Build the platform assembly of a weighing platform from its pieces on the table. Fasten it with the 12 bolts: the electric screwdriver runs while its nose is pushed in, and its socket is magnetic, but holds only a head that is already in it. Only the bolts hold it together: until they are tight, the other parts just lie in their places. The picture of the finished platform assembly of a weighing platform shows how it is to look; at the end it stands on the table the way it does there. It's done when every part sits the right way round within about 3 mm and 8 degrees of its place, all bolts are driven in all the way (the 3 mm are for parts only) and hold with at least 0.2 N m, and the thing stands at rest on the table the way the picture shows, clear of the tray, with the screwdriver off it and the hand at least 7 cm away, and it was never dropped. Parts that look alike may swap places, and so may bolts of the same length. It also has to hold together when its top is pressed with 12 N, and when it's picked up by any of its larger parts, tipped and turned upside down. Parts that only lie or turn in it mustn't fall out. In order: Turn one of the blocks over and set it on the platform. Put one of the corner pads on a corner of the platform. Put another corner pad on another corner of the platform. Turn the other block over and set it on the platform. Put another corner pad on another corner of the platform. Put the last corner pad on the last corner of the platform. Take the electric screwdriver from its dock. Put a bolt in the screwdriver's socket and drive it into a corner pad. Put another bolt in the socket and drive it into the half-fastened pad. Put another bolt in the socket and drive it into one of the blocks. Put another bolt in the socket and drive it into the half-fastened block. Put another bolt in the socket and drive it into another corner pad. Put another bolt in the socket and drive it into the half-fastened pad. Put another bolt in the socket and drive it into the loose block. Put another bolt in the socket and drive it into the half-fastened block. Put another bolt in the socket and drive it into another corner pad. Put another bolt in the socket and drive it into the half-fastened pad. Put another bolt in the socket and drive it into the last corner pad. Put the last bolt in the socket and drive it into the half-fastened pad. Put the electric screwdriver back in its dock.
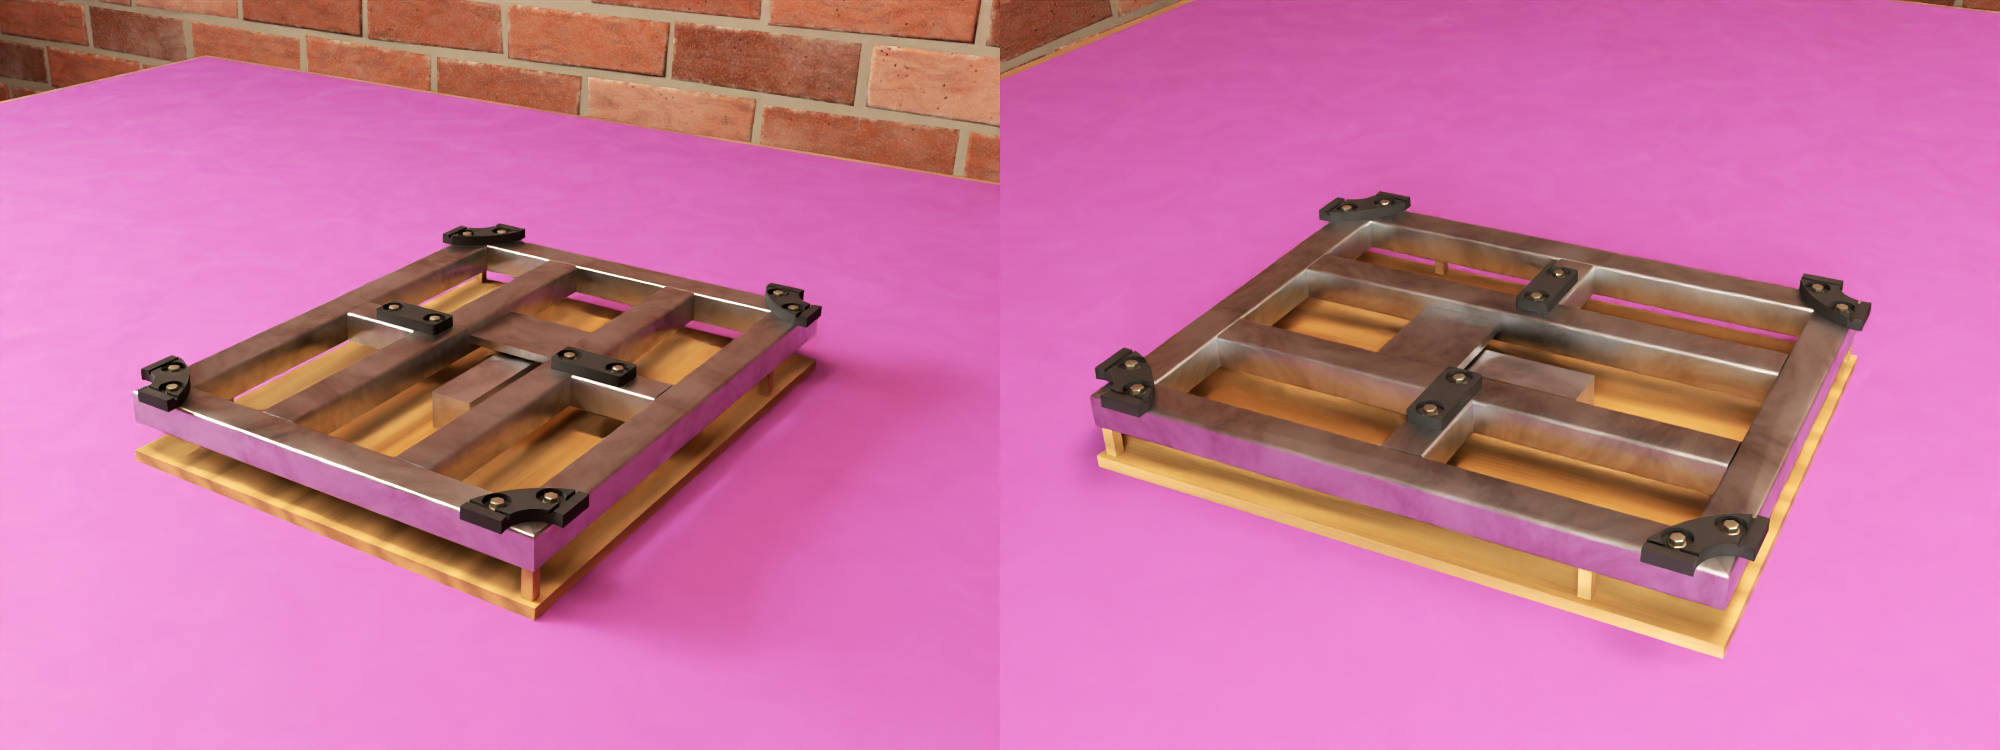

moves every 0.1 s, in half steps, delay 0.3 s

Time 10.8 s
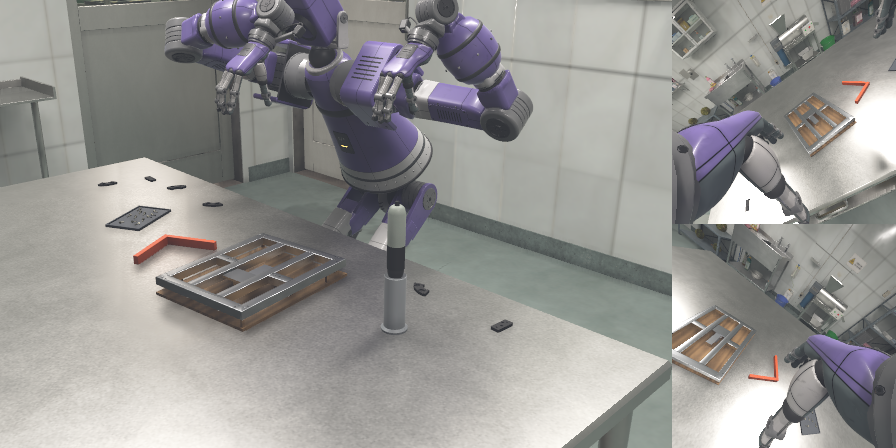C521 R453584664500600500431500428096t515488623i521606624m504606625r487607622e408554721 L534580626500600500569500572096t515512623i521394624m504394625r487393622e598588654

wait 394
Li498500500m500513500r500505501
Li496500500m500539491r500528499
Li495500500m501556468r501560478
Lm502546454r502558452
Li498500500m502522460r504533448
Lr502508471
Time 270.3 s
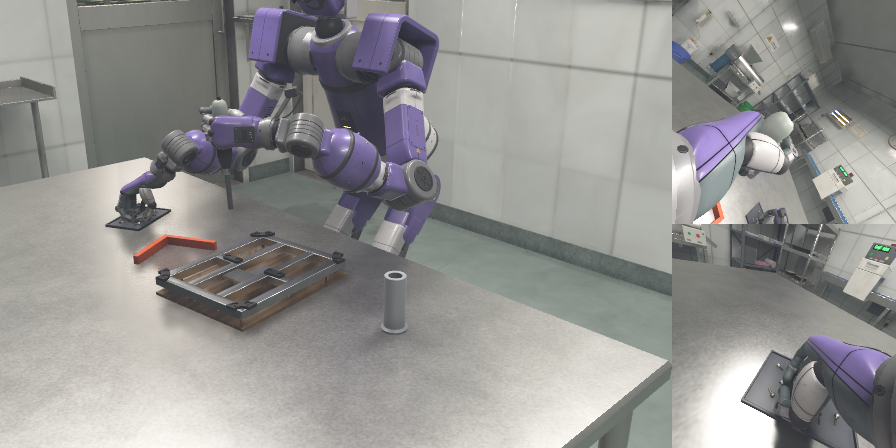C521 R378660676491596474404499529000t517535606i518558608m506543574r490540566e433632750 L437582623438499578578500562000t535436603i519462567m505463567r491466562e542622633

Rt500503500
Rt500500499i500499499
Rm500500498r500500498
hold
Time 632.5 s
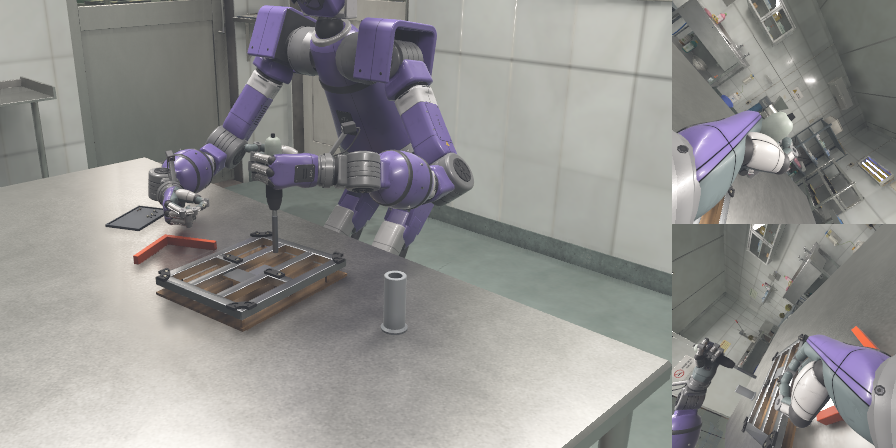C521 R431635632591503459458510410000t518539606i519551608m507543570r490541563e427629742 L460589587414493550550505587000t535436603i521462567m505463566r490466561e563619635

L459462581506546520500
L457462583508546518500
L459464583508540516500
L463468577508532512500m500490493
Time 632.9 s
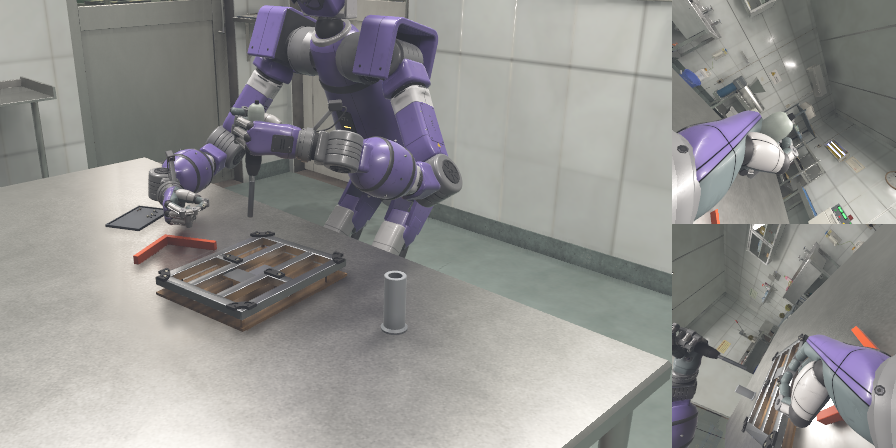C521 R431635632591503459458510410000t518539606i519552608m507543570r490541563e427629742 L453576603430482569569509572000t535436603i521462567m506463566r490466561e555620632

L469472568506526508500
L475476556504518506500i500491491
L481480544502510504500m499490493
L486486532
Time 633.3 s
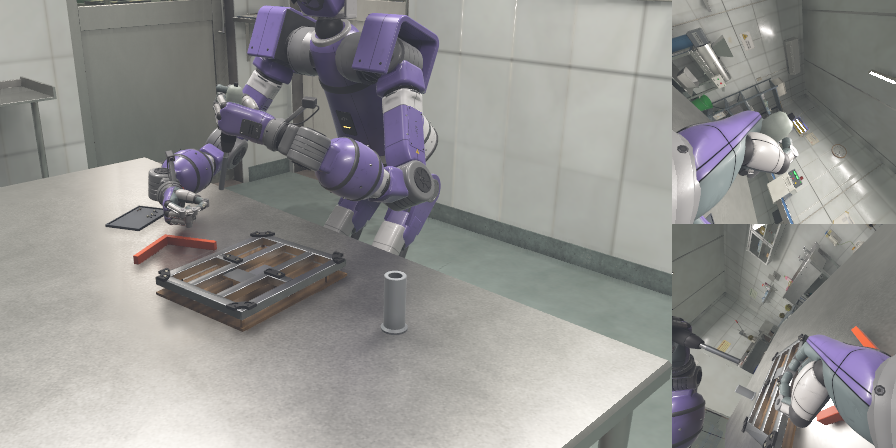C521 R431635632591503459458510410000t518539606i519552608m507543570r490541563e427629742 L446569619454471584585514552000t535436603i520462567m506462566r490466561e540623633

L490490520
hold
Lr499491490
hold
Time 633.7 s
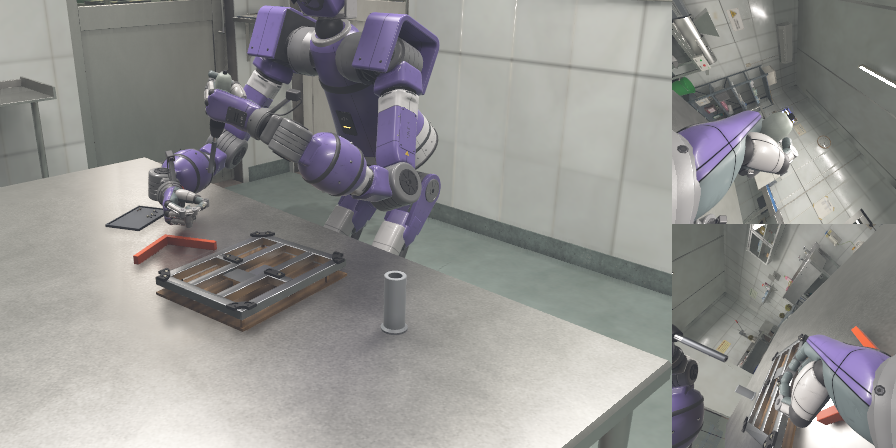C521 R431635632591503459458510410000t518539606i519552608m507543570r490541563e427629742 L441564632465466588590516542000t535436603i520462567m505462566r490465561e534623634

Lm500491492
Li502492490
hold
Lr500491491
Li501491491
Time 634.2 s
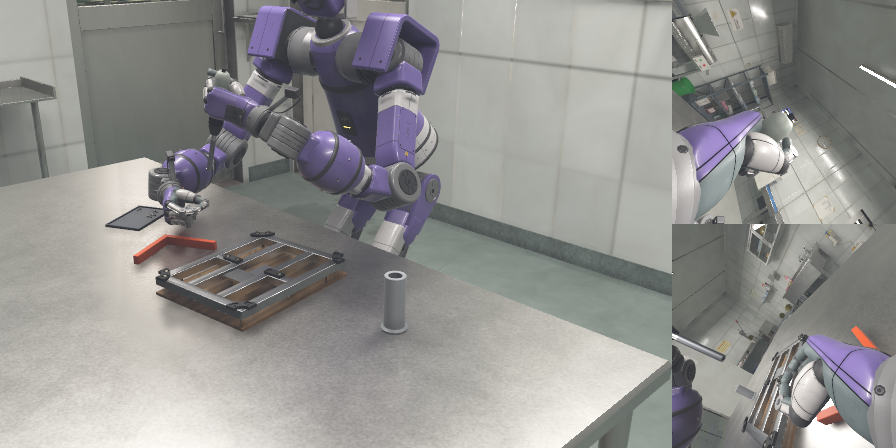C521 R431635632591503459458510410000t518539606i519552608m507543570r490541563e427629742 L441563633465466587589516542000t535436603i520462567m505462566r490466561e534623634

hold
hold
hold
Lm500490493
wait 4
Lr499491491
hold
hold
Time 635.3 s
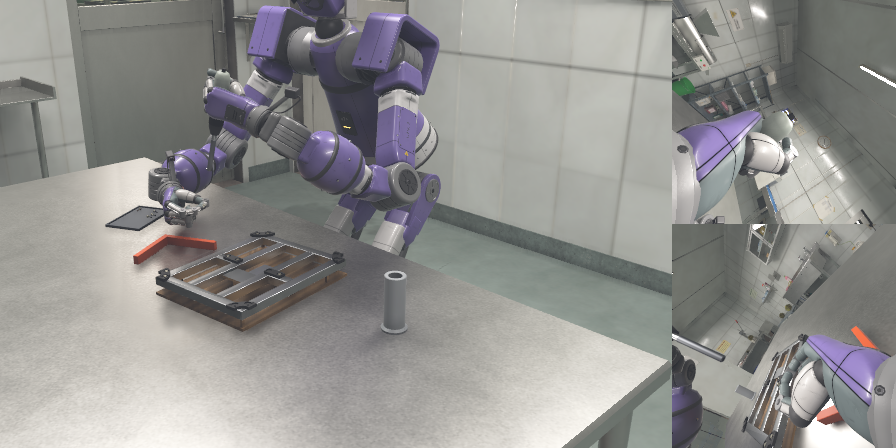C521 R431635632591503459458510410000t518539606i519552608m507543570r490541563e427629742 L441563633465466587589516542000t535436603i520462567m505463566r490466561e534623634

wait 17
Li500491491
Lr499491492
hold
Li501491491
Lm501490493
hold
hold
Lm500490493
hold
Lr500491491
hold
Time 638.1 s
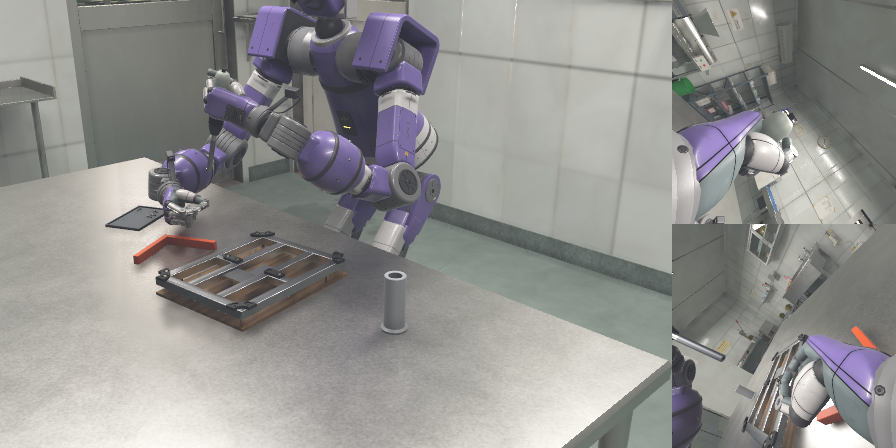C521 R431635632591503459458510410000t518539606i519552608m507543570r490541563e427629742 L441563633465466587589516542000t535435603i520461567m506462567r490465562e534623634

hold
Li502491491
hold
Lm499491493r499491490
hold
hold
Lm500491492
Li501492490
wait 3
Lm500490493
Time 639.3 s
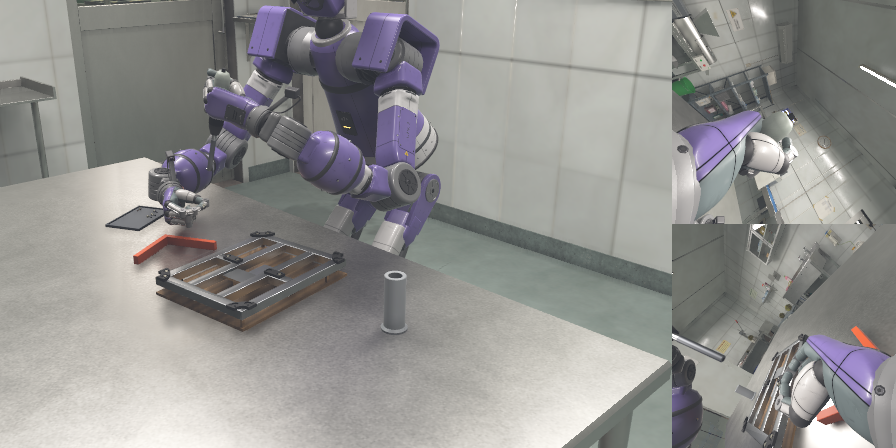C521 R431635632591503459458510410000t518539606i519552608m507543570r490541563e427629742 L441563633465466587589516542000t535435603i520461567m505462566r491465561e534623634

hold
hold
hold
Li500491491
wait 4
Lr499491491
hold
hold
Li501491491
L500500502
L496512504498498500500
R500500500500500498500 L490528508500496498500i502492491e508510512
R500500500502502496500 L486540508502492498500
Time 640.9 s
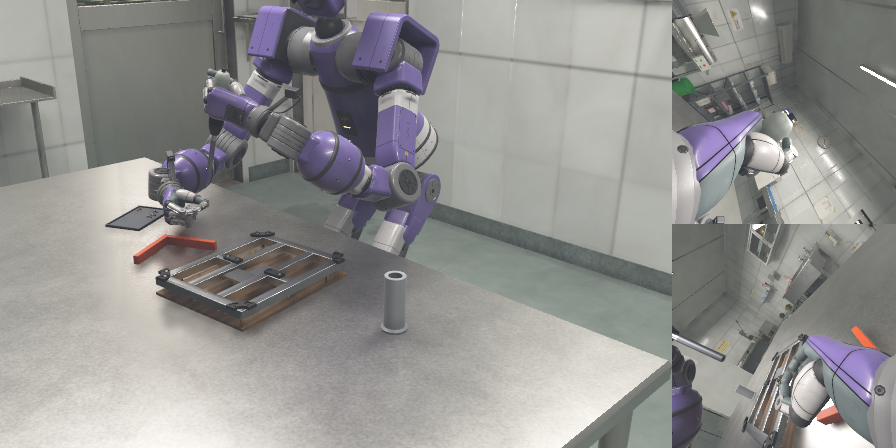C521 R431635632591503459458510410000t518539606i519552608m507543570r490541563e427629742 L441563633465466587589516542000t535435603i520462567m505462566r490465561e534623634

L484546510502488498500
R502502500502500496500 L482548510502484496500
R502502500502500496500 L482546510502484496500
L486538508502488496500
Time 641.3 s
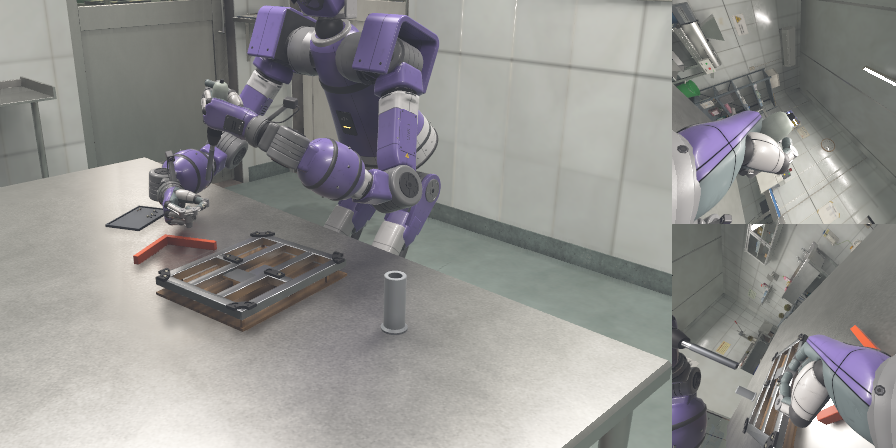C521 R431635632591502458458512410000t518539606i519552608m507543570r490541563e428629742 L438570634461466585588515546000t535435603i520462567m505462566r490465561e535626637

R500500502502502498500 L488530508502492498500
L492518506
R500500500500500500500 L498506502500498498500
L500500500i500491490
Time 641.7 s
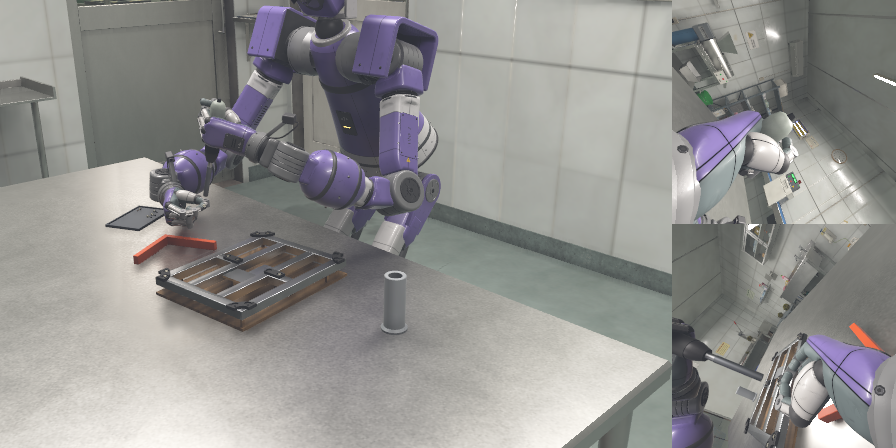C521 R431635632591501458458513410000t518539606i519552608m507543570r490541563e428629742 L435580636452465580583511555000t535435603i521462567m505462566r490465561e537630644

hold
L500498500498500500500
hold
hold
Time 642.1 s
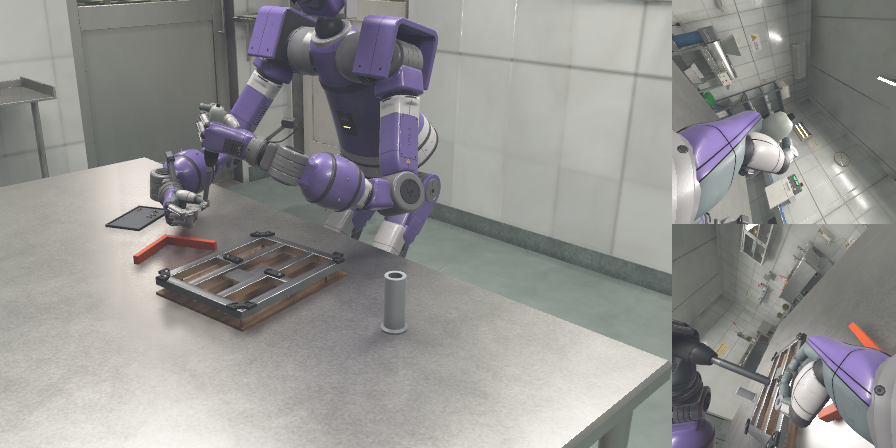C521 R431635632590500457458514411000t518539606i519552608m507543570r490541563e428629743 L434581636450465579582510556000t535435603i520462567m505462566r490465561e537631646

hold
hold
hold
hold
hold
Li501492491
hold
hold
hold
hold
Li502491491
hold
hold
hold
hold
hold
Li501492491
hold
hold
hold
hold
Li500491490
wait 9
Li501492491r500491491
hold
hold
hold
hold
Li502492491
hold
hold
hold
hold
Li501491491
Lr499491491
hold
Li500491491
hold
hold
hold
hold
Rt501501500
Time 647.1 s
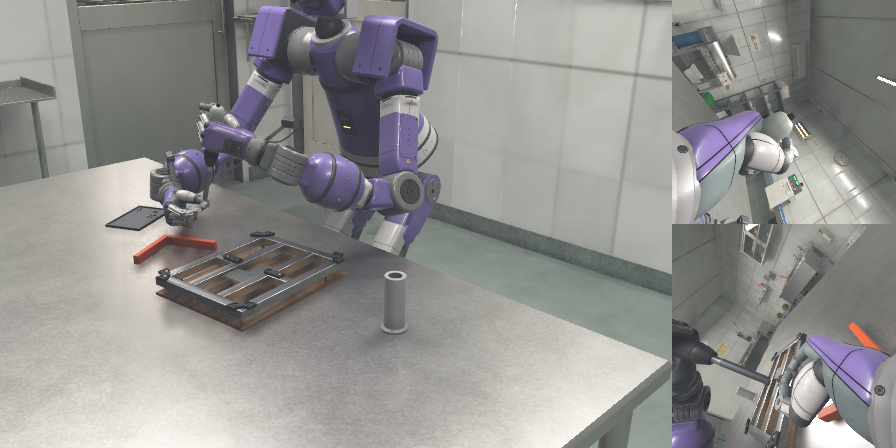C521 R431635632590500457458514410000t518539606i519552608m507543570r490541563e428629743 L434581636450465579582511556000t535435603i520462567m505462566r491465561e537631645

hold
hold
Li501492490
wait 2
Lr499491491
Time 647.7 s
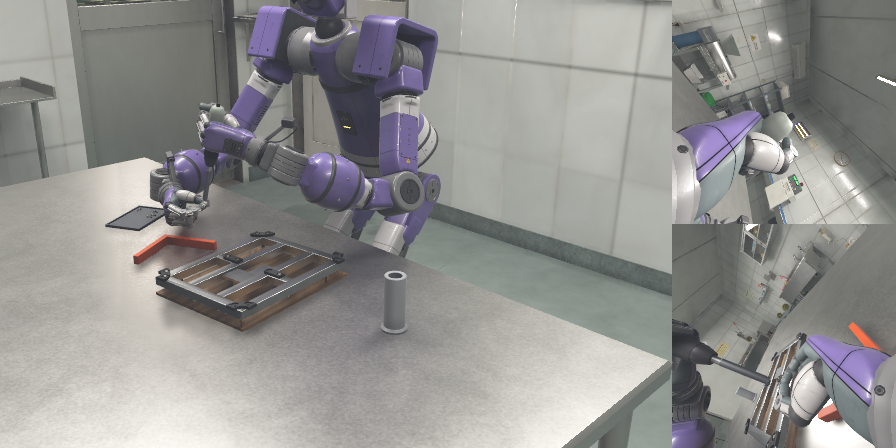C521 R431635632590500457458514410000t518539606i519552608m507543570r490541563e428629743 L434581636450465579582511556000t535435603i520462567m505462566r491465561e537631645

hold
hold
hold
Li502491491
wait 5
Li501491491
Rt500502499
hold
hold
hold
Li500491491
